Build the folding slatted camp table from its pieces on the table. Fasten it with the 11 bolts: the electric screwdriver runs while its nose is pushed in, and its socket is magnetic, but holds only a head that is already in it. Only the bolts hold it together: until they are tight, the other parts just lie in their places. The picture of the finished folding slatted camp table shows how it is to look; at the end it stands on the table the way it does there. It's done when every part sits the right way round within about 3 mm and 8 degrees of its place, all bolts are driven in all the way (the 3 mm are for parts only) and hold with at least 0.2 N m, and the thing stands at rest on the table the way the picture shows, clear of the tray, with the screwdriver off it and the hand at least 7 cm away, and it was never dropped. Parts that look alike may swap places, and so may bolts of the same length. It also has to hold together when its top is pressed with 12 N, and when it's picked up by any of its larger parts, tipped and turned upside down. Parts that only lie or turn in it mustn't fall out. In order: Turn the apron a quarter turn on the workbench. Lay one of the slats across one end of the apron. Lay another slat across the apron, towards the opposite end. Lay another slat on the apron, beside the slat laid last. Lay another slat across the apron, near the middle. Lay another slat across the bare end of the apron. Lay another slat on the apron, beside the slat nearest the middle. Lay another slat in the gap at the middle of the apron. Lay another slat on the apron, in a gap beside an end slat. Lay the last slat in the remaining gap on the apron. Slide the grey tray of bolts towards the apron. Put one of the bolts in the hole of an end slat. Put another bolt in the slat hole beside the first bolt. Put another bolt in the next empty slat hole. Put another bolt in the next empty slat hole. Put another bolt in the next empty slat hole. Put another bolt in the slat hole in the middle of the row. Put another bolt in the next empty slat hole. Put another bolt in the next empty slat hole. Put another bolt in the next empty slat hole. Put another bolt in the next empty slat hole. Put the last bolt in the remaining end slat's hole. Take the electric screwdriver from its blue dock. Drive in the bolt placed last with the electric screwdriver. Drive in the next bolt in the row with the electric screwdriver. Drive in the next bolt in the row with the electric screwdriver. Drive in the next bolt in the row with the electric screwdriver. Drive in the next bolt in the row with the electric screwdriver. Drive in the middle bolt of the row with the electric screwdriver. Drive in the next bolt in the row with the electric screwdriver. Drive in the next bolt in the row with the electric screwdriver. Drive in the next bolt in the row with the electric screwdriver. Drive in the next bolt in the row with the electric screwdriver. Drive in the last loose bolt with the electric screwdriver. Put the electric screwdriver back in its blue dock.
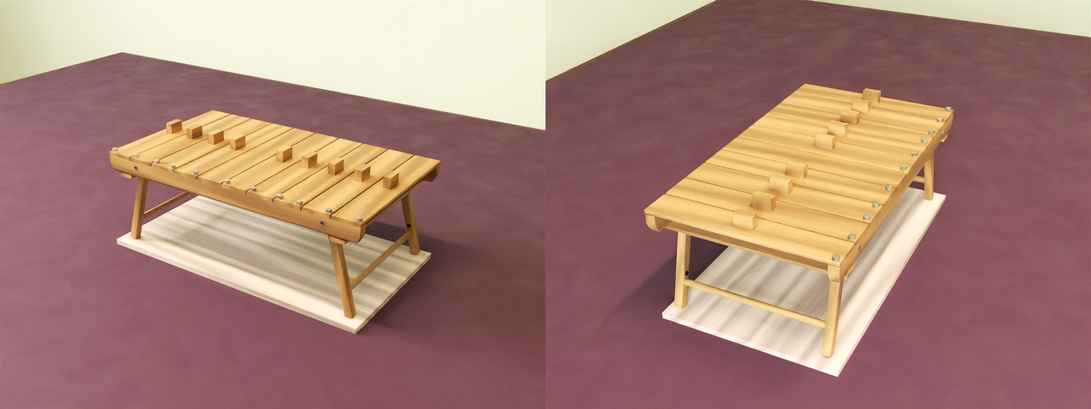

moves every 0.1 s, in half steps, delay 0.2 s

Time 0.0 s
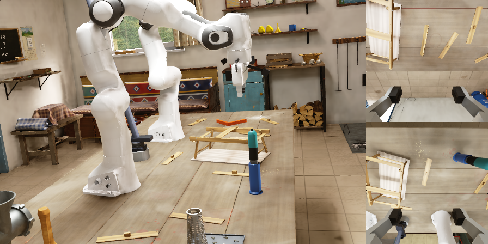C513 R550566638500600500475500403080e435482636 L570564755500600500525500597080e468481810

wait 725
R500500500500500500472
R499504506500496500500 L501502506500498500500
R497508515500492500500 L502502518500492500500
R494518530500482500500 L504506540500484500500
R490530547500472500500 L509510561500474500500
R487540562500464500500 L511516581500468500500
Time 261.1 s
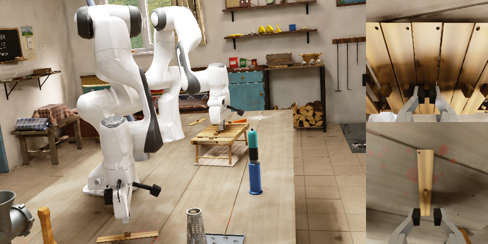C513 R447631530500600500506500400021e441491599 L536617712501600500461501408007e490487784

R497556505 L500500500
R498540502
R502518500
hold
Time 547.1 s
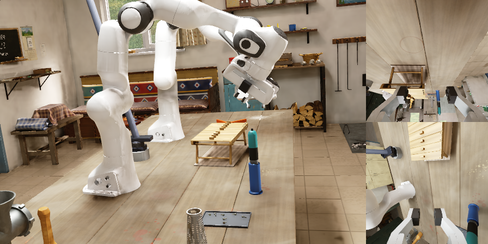C513 R548571639452580536574560468022e461489629 L585608773485591461593500464060e501487804

R483500412480544521500
R481504412480544521500
R479506412480542523500
R481512414480540523500
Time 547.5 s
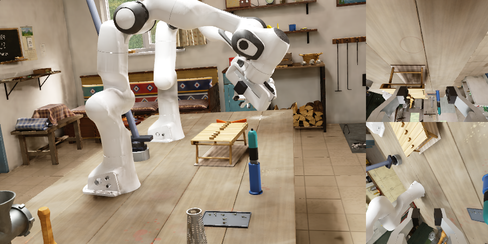C513 R544571618452578541545562435022e461489625 L585608773485591461593500464060e501487804

R482518414480540523500
R482530418480540523500
R485538419480540523500
R485546421482538522500
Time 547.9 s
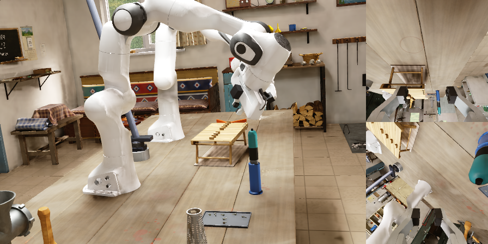C513 R540573602452576544516557419022e463490620 L585608773485591461593500464060e501487804

R484552424482536522500
R482562428484532520500
R485568432484530520500
R487574437486530519500e538534476
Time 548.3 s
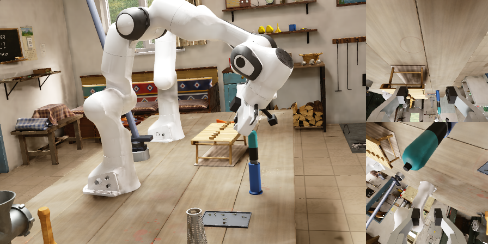C513 R537583585453575547483545412022e468495614 L585608773485591461593500464060e501487804

R488580443485528517500
R488582445487526517500
R488586445487524517500
R488586445487526517500
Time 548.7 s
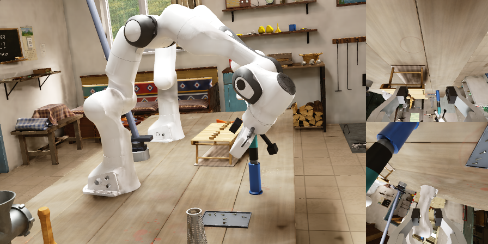C513 R534598572453573550458531415022e475502608 L585608773485591461593500464060e501487804

R489586447487526515500
R488584445487524515500
R488584445487524517500
R489578449489522517500
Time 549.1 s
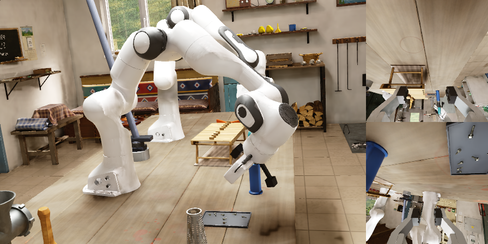C513 R531618559454572552437515424022e483513601 L585608773485591461593500464060e501487804

R488570455489520515500
R494554471491514508500
R499538488497506503500
R501518496
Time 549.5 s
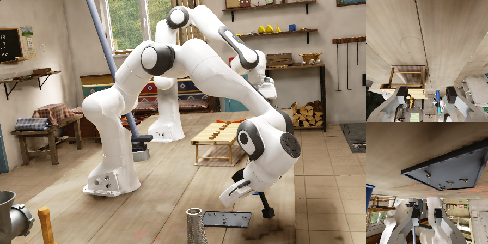C513 R529634548454570554425501434022e488526594 L585608773485591461593500464060e501487804

R500506500
hold
hold
hold
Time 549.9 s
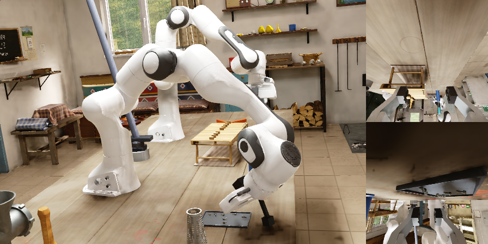C513 R529637548454570554424500435022e489530592 L585608773485591461593500464060e501487804

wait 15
R500500500500500500488
R498502502500496500500
R495504507500492500500
R492510512500486500500
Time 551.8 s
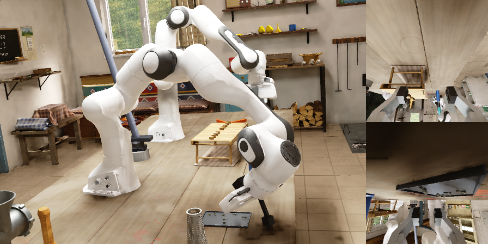C513 R529637548454571554424500435014e489530592 L585608773485591461593500464060e501487804

R489514515500482500500
R491520514500484500500
R495522507
R496518501
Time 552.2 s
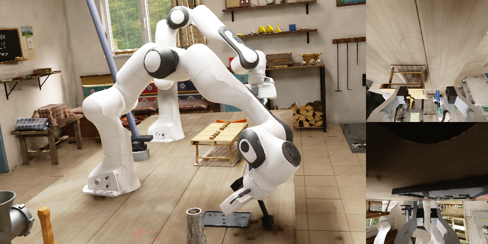C513 R527639550449571550430500428010e490529594 L585608773485591461593500464060e501487804

R498512500
R502506500500498500500
hold
R500504500
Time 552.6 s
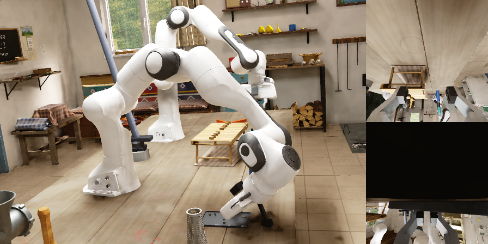C513 R527643551448571548433500426010e491530594 L585608773485591461593500464060e501487804

R500504498500500500490
hold
hold
hold
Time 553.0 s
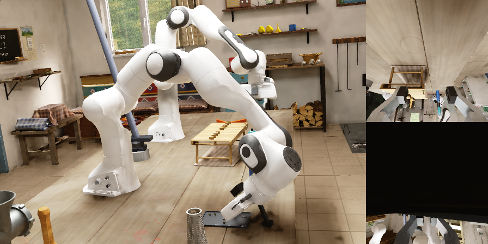C513 R527644550447570547433500425010e491531594 L585608773485591461593500464060e501487804

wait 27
R498492502
R499478504
R503450512501496496500
R507428523507490492500
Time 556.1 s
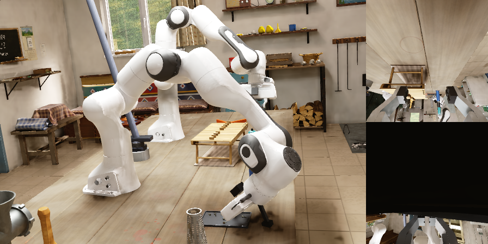C513 R527643551447570548433500425006e491531594 L585608773485591461593500464060e501487804

R512414536510482488500
R512412547514478487500
R513410550515476484500
R513410550515476484500
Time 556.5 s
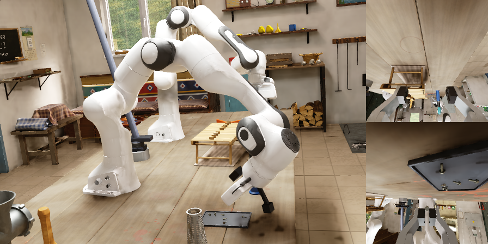C513 R528630555448571547439507421006e488520598 L585608773485591461593500464060e502487804

R513408552515474486500
R514410554515474486500
R512412555515474486500
R512412555515476486500
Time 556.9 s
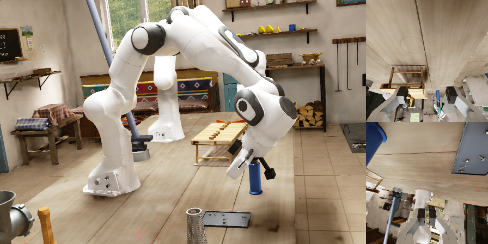C513 R530611566448573545456522413006e480507605 L585608773485591461593500464060e502487804

R513414559517474484500
R513418561519470484500
R514426566519468482500
R515432570521466481500
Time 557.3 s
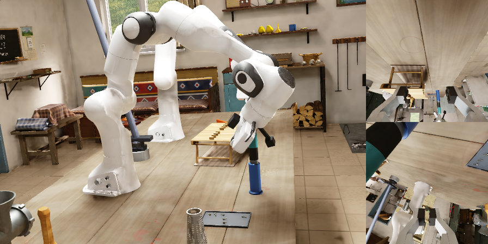C513 R533593578447574543477536410006e472498612 L585608773485591461593500464060e502487804

R516442574522464481500
R517450578522462481500
R520460582522460481500
R520468584524460478500
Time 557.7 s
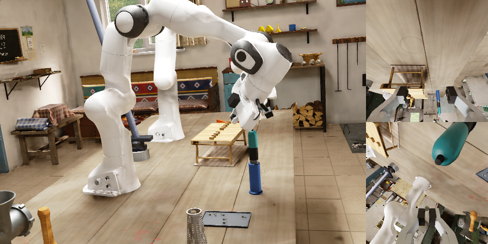C513 R535580590447575541502549413006e465492618 L585608773485591461593500464060e502487804

R518482584524458478500
R519488588524458478500
R519496590524458480500
R520498586526458480500
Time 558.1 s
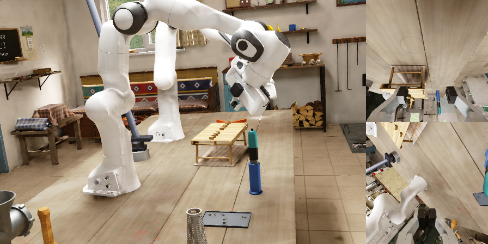C513 R539571610447576537539560430006e461489623 L585608773485591461593500464060e501487804

R520500586526456480500
R520500586524456480500
R519500588524456480500
R519500588524456480500
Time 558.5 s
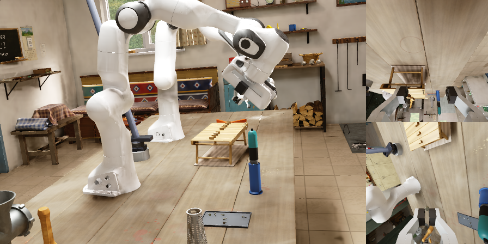C513 R543571626447577535563564455006e462489627 L585608773485591461593500464060e501487804

R519502590524456480500
R521506590525456482500
R519516588525456482500
R519524586525456482500
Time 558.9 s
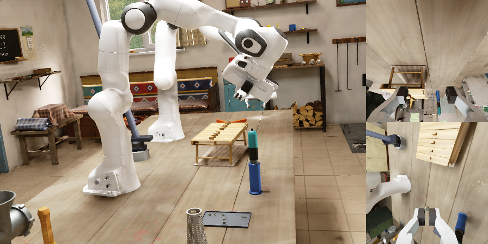C513 R548571647447579531582557496006e463489631 L585608773485591461593500464060e501487804

R518528584523458483500
R518536584523458485500
R518544582523458485500
R517550580521460485500
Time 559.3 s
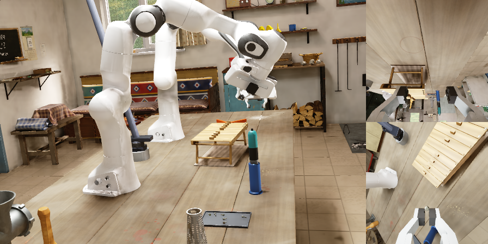C513 R552575665447580528584544533006e468492634 L585608773485591461593500464060e501487804

R516556576520462488500
R518562572520462488500
R517568568520462488500
R515570568520464488500
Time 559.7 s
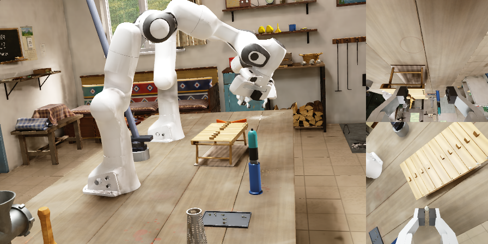C513 R555585682447581525572528563006e477498637 L585608773485591461593500464060e501487804

R513572569520464490500e542544526
R515570568520464490500
R507568560516470490500
R500562547510478492500
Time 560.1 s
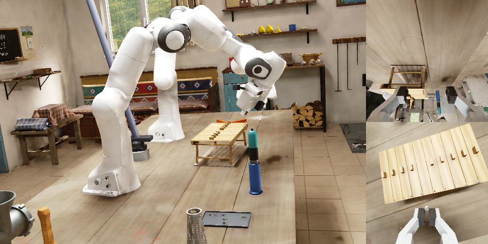C513 R558598695447582522556513582006e487506641 L585608773485591461593500464060e501487804

R493548532507488494500
R489530517
R491514504
hold
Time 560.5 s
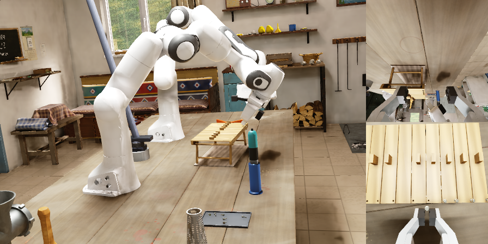C513 R559612708447582520537501593006e493514645 L585608773485591461593500464060e501487804

hold
hold
R500500500500498500500
hold
hold
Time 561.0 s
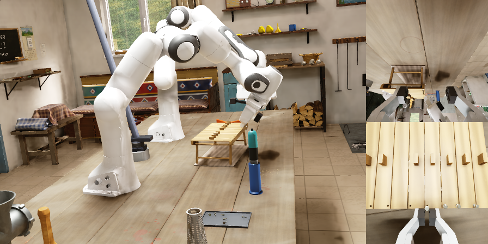C513 R558614708448583521537500593006e493514645 L585608773485591461593500464060e501487804

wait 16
R500502500
R502502502500500502500
R502504502503500503500
R500506500
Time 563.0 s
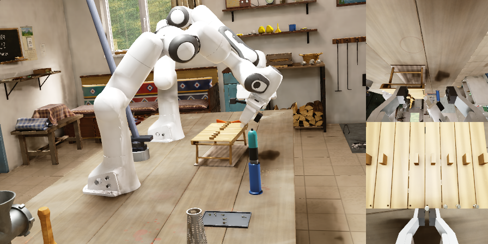C513 R558614708447583520536500593006e493514645 L585608773485591461593500464060e501487804

R500506500
R500504502
R500506502
R500506500
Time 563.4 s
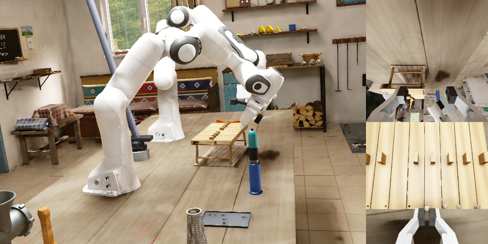C513 R558615708446582521536500593006e494516645 L585608773485591461593500464060e501487804

R500506500
R500506500
R500506500
hold
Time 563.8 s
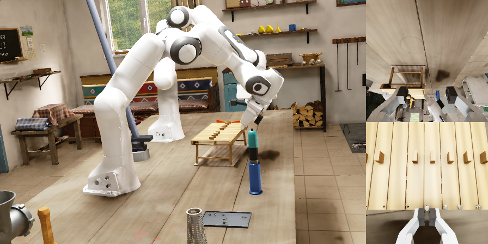C513 R558616708446582521536500593006e494516645 L585608773485591461593500464060e501487804

hold
hold
hold
hold
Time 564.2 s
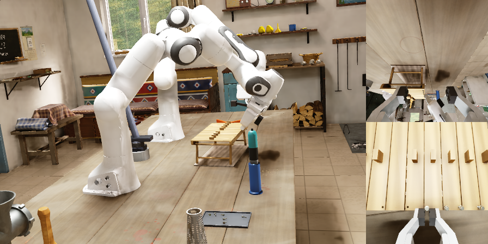C513 R558617708446582521536500593006e494516645 L585608773485591461593500464060e501487804

hold
hold
hold
hold
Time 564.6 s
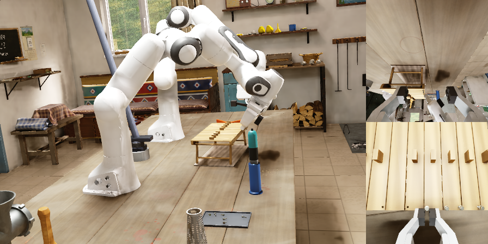C513 R558617708446582521536500593006e494516645 L585608773485591461593500464060e501487804

hold
hold
hold
hold
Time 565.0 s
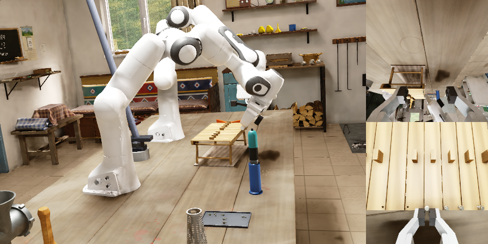C513 R558617708446582521536500593006e494516645 L585608773485591461593500464060e501487804

hold
hold
hold
hold
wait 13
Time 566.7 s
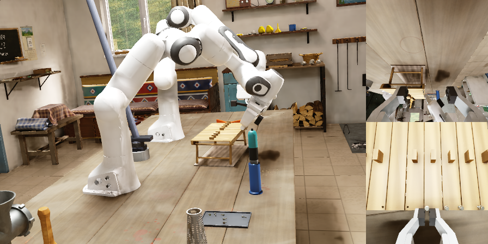C513 R558617708446582521536500593006e494516645 L585608773485591461593500464060e501487804

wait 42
R500500500500500500514
R500500500500500500505
hold
hold
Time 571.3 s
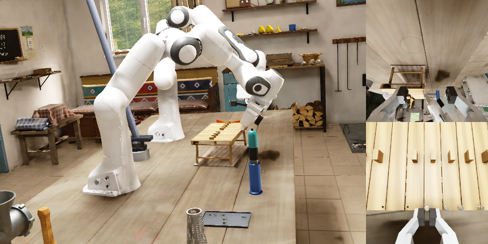C513 R558617709446582521536500593015e494516645 L585608773485591461593500464060e501487804

hold
R503492497
R509480494498502500511
R511462483496508501500
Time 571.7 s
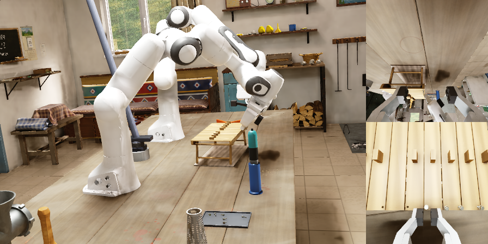C513 R558617708446582521536500593011e494516645 L585608773485591461593500464060e501487804

R507446468493516504500
R500436451487524507500
R491432439483532508500
R483430432482538510500
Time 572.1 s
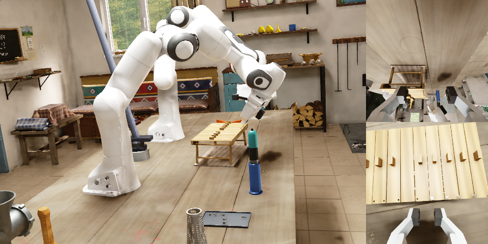C513 R559608704447582522544504590022e492513643 L585608773485591461593500464060e501487804

R483428430482540510500
R481430430480538512500
R481432428480538512500
R480438425480540512500
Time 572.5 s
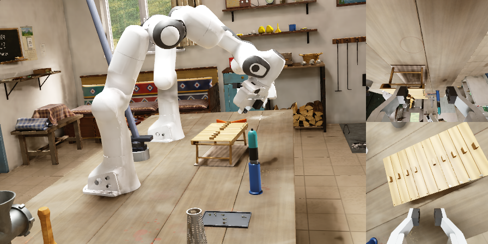C513 R557595692448581525563517576022e482502639 L585608773485591461593500464060e502487804

R480442425480540512500
R481448422479542515500
R481452422479544517500
R480460418479546517500
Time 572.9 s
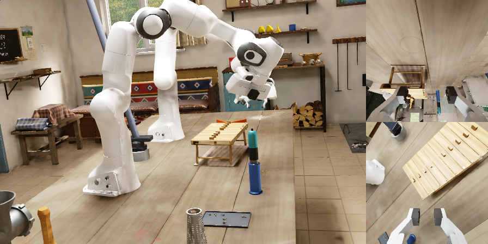C513 R552581674449581529582534547022e471494636 L585608773485591461593500464060e502487804

R480468416477546517500
R480478414478546519500
R480484414478546519500
R478490415478546519500
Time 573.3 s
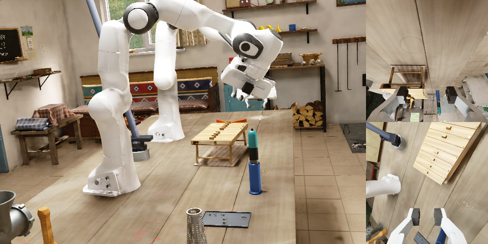C513 R548573657450580533586549510022e463489633 L585608773485591461593500464060e501487804

R475494413478546519500
R475498411478546521500
R477500413480546521500
R480502414480544521500
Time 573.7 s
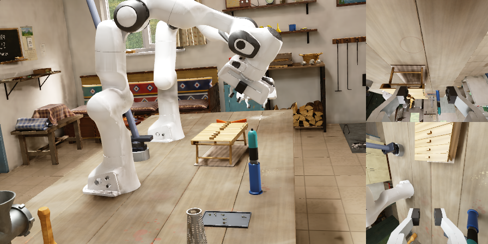C513 R544571641451579537578558477022e458487630 L585608773485591461593500464060e502487804

R479502412478544523500
R477502413478546523500
R479504412478546523500
R479506412478544523500
